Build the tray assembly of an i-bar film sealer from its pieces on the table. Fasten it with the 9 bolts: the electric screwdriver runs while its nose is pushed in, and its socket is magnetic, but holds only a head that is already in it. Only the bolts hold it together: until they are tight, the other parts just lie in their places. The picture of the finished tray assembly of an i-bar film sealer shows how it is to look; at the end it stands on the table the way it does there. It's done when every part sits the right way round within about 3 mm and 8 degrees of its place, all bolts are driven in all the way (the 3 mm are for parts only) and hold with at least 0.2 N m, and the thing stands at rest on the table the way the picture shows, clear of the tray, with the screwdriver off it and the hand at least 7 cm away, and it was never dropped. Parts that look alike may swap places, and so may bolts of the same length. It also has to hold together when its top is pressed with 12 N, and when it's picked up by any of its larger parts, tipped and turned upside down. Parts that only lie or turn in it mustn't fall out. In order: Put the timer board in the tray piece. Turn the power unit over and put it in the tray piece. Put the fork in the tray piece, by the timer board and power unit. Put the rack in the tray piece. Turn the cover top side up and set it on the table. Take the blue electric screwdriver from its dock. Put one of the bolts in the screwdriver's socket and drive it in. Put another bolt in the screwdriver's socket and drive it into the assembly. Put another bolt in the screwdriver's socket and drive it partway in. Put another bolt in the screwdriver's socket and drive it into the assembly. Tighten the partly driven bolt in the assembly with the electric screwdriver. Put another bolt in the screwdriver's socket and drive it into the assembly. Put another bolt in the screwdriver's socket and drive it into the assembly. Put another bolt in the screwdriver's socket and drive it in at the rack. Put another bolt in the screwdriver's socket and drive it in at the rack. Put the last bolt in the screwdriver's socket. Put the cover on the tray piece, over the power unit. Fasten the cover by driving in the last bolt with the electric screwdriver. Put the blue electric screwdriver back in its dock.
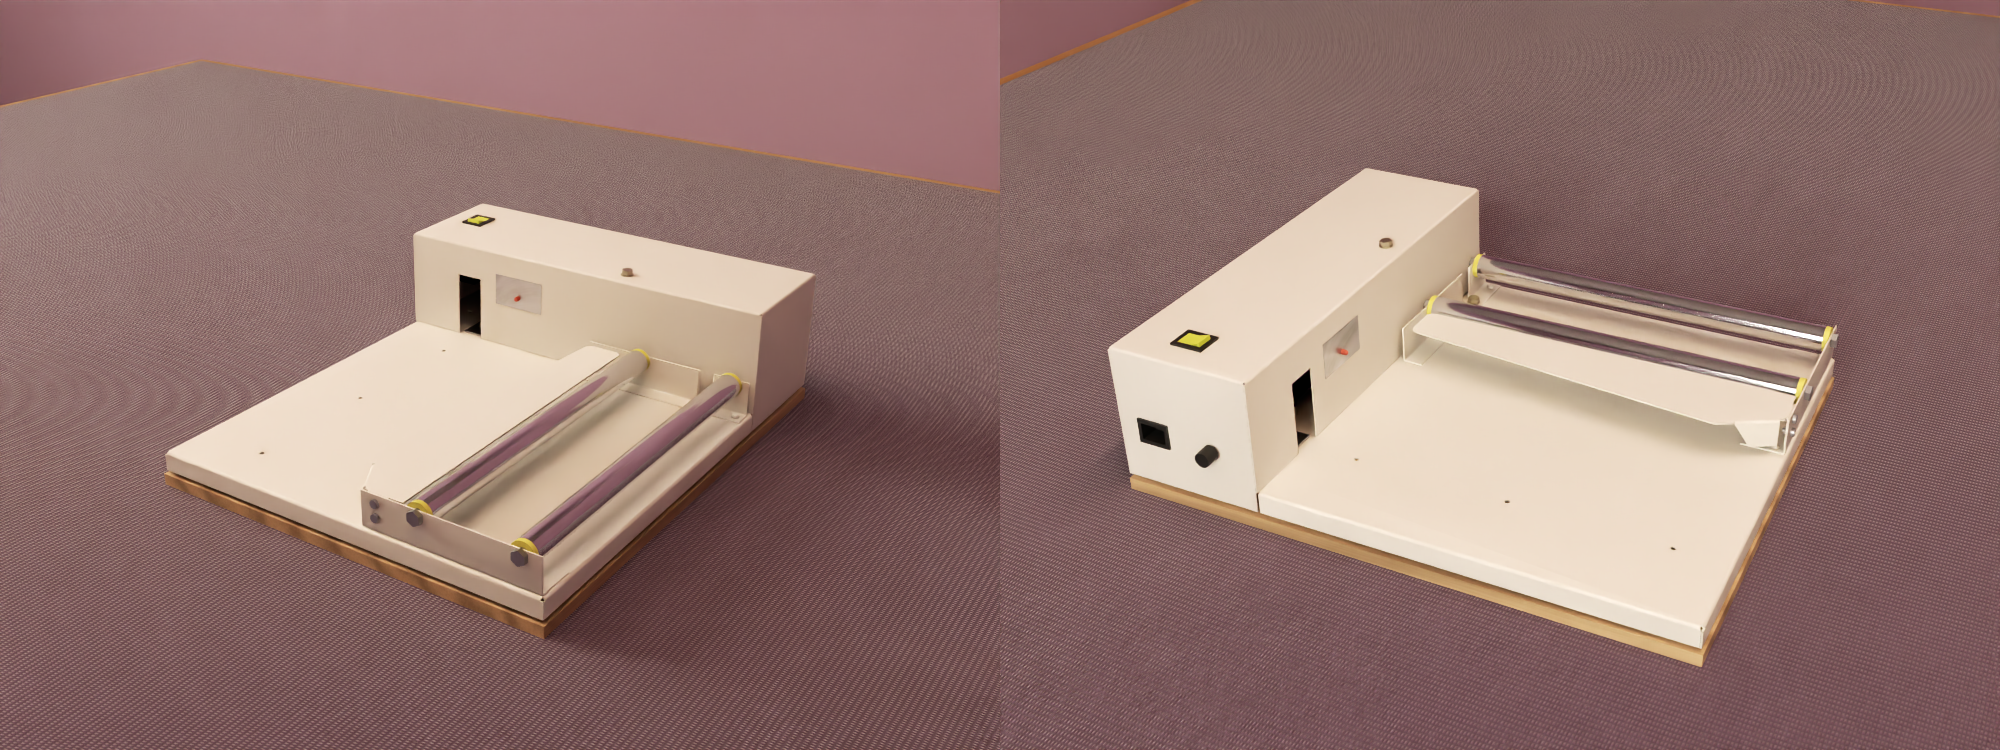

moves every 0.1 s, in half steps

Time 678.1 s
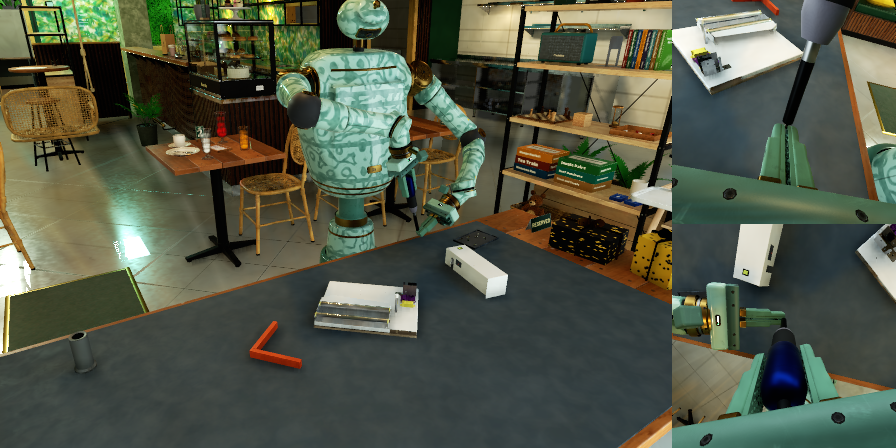C523 R558619594524596514438526426035e480550555 L566657599429554455447502585001e629600687

L498502501499500498511
hold
hold
hold
hold
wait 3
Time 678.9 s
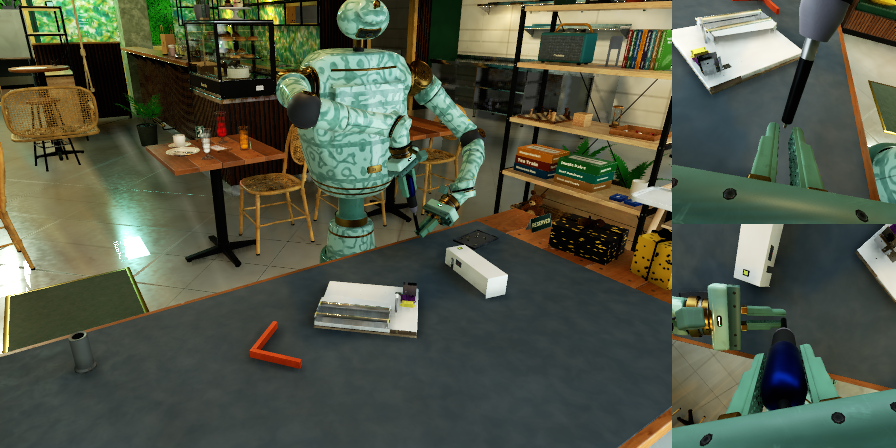C523 R559619594524596514438527426035e480550555 L566658599430555455447502585012e629600687

hold
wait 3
R497494499 L500498500
R496488497 L501498502500502500500
R495482494 L508500507497506495500
R491482486498496501500 L519504513493510486500
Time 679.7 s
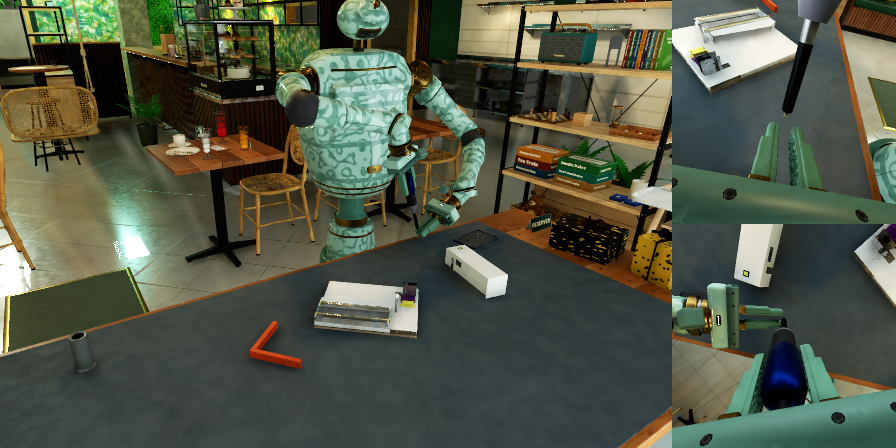C523 R558617592524596514439527426035e479549554 L567658600430556456450505586012e629599687

R488488470495486503500 L534510524486518476500
R484496452491478504500 L550516534481528465500
R482512429486470507500 L564520540477536456500
R481526414484464508500 L573522545474542450500
R481534405485460510500 L577522550473548449500
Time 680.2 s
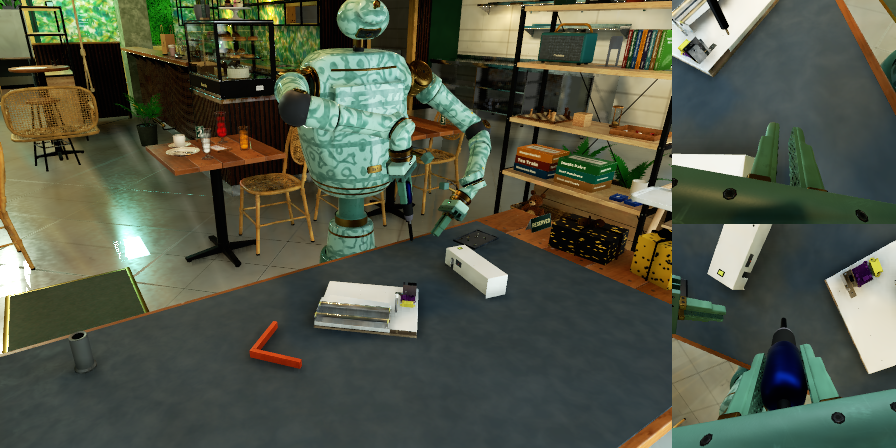C523 R553620576515598509459515410035e475549554 L583663611442572462486536592012e634593693

R480538403485458510500 L578520551476552449500
R481540405484456512500 L579522553481554451500
R481540409485458511500 L580522552484556452500
R484542421487464511500 L582522556487560453500
R485542436491470509500 L580520557489560454500
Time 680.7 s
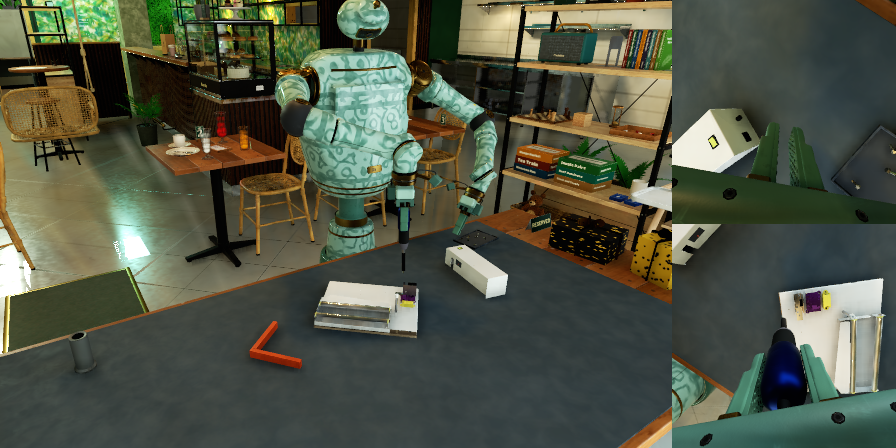C523 R549632553503600501494501400035e476555555 L605669625461588475550544575012e639586700

R488538457494480505500 L580520555493562457500
R493534477495488504500 L579520553494564459500
R497526490 L578520551497566461500
R498516496 L580520552502566463500
L577518550506562466500
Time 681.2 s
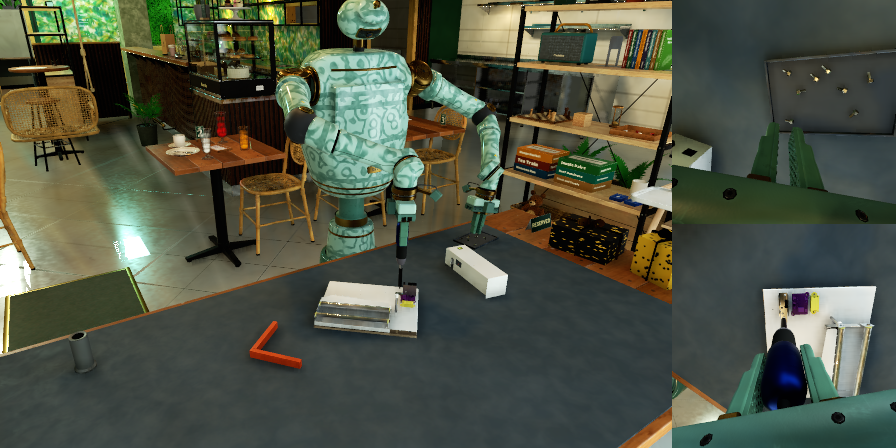C523 R547639548500600499502499400035e478560556 L627675640484598489594519528012e641580704

R498500501 L572518548508558470500
L557518539507548477500
L541518529505536482500
L525516519504520489500
L510512511502508495500
